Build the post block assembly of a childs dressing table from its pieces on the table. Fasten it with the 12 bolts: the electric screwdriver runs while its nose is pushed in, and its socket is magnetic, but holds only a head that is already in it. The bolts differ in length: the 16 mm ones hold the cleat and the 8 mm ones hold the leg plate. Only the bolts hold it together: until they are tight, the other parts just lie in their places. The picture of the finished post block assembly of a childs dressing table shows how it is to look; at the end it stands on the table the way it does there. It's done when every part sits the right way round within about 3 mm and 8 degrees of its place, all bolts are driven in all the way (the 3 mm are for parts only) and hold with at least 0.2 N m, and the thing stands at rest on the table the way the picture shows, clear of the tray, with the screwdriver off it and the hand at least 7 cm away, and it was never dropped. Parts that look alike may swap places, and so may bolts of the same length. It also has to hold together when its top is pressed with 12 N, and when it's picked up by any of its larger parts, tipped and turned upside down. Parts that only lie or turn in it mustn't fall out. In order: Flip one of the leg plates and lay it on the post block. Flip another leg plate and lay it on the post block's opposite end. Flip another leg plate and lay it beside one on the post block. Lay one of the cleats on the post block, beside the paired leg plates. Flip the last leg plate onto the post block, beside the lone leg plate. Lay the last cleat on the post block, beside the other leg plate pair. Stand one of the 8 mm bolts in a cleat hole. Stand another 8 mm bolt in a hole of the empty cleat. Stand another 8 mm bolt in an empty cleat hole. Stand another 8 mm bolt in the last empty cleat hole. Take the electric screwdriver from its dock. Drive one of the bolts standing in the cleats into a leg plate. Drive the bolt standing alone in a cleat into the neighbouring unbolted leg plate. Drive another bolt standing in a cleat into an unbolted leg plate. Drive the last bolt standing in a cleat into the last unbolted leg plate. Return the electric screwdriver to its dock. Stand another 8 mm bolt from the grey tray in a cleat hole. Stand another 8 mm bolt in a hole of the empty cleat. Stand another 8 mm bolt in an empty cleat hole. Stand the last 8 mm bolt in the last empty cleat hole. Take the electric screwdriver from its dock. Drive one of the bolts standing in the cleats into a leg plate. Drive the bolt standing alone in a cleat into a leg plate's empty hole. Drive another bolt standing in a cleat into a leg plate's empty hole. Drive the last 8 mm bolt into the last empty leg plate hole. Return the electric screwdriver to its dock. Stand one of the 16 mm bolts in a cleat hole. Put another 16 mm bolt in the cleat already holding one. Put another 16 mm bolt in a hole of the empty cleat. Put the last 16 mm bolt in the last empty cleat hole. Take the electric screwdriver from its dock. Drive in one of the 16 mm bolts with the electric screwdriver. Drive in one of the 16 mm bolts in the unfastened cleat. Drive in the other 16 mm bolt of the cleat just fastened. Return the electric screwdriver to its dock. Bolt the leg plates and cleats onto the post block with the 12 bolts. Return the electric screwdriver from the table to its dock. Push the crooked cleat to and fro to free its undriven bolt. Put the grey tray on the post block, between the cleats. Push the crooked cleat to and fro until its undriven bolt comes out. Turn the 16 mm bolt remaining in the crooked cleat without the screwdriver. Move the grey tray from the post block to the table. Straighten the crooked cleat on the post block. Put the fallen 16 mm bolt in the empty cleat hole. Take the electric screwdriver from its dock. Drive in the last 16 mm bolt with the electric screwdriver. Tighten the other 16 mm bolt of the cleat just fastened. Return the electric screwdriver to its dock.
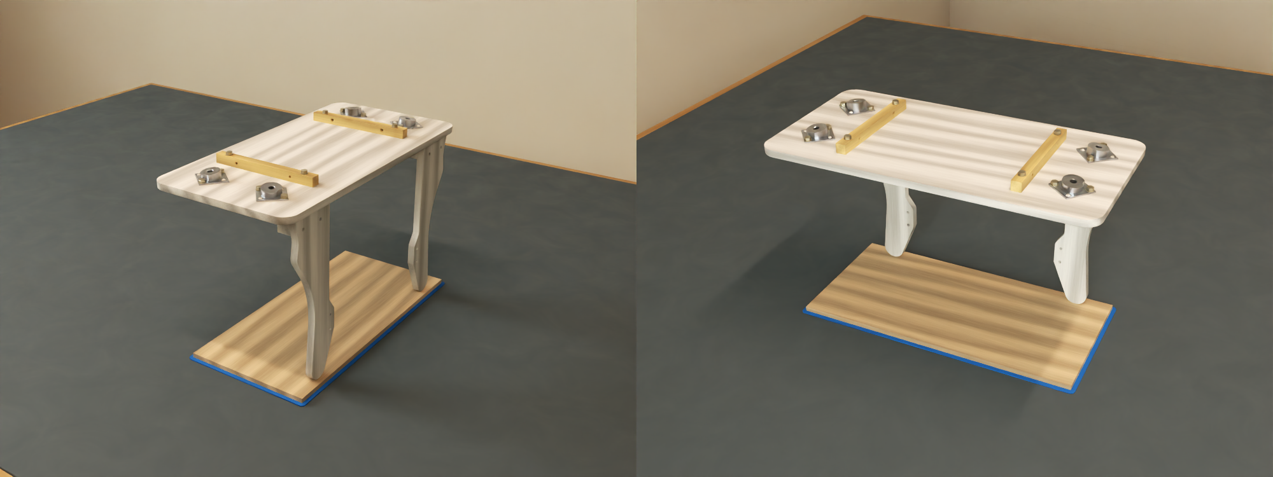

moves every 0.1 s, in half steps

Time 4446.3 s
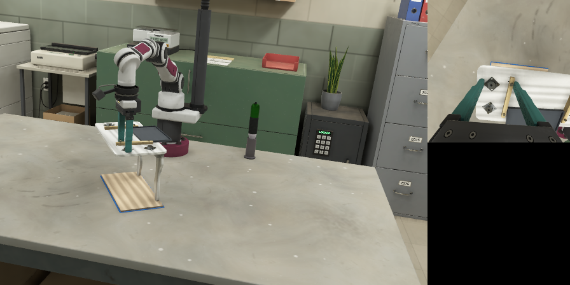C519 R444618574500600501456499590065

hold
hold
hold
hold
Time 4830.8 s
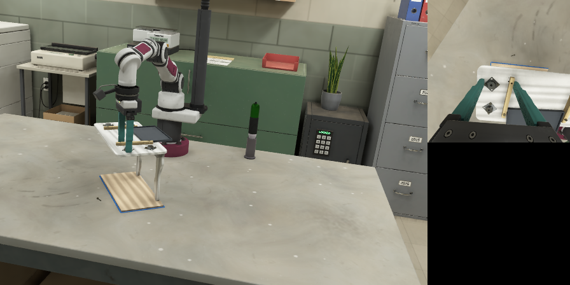C519 R444618574499600500455499589065

R499500498
R500500497
hold
hold
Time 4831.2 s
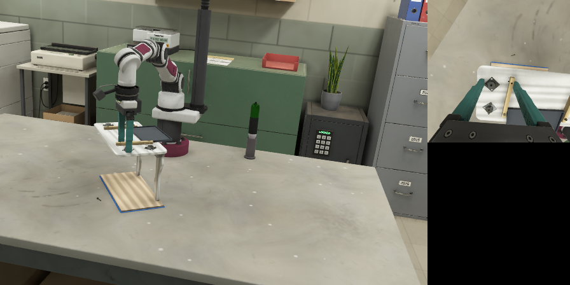C519 R444618574499600501455499589065

hold
hold
hold
hold
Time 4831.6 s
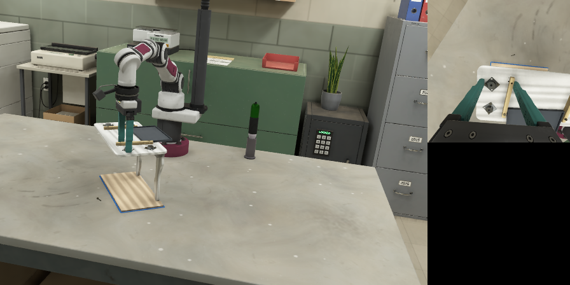C519 R444618574499600501455499589065

hold
hold
hold
hold
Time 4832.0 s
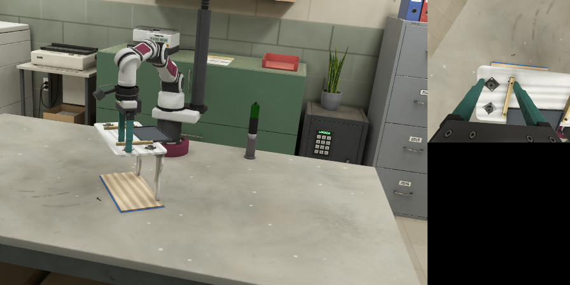C519 R444618574499600501455499590065

hold
R500500497500496500514
R500500497500496500511
hold
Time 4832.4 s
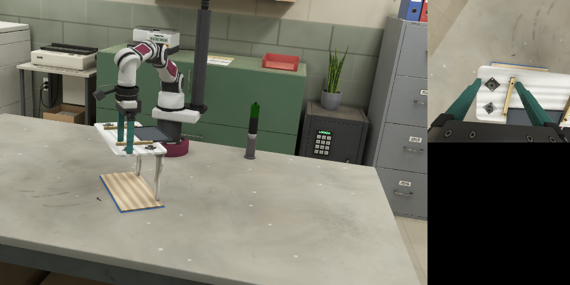C519 R444618574499600501454499589077

hold
R500496500
R500488500
R500480500
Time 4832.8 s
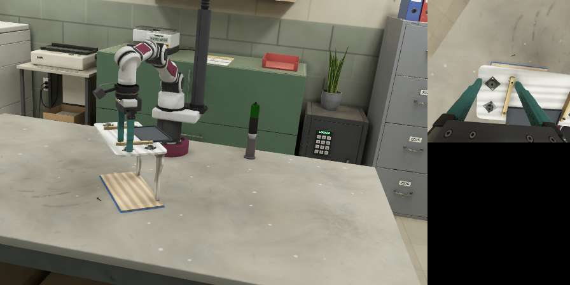C519 R444616574499600501454499589076

R500476500
R500480500500522500500
R498490501500564500500
R501498502500598500484
